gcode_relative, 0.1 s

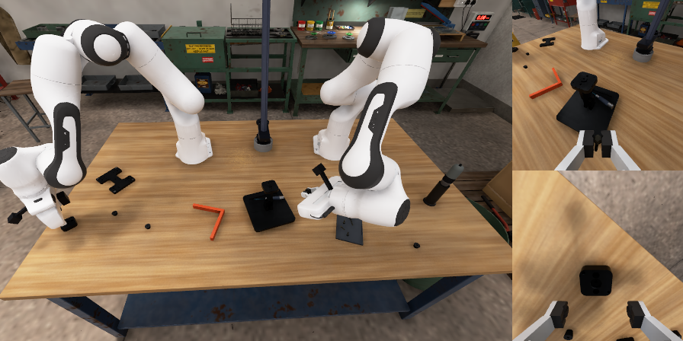R 458 -778 64, 0 -1 -100, -79 -62 1, 65. L 502 101 194, -65 -59 -47, -65 76 -5, 8. Camera 991 -105 770, -72 5 -69, 6 100 1

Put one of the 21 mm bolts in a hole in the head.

T1 G91 G1 X-0.1 Y-0.1 Z0.0
T2 G91 G1 X-6.4 Y-17.4 Z1.2 A-1.8 B4.8 C1.2 S5.4
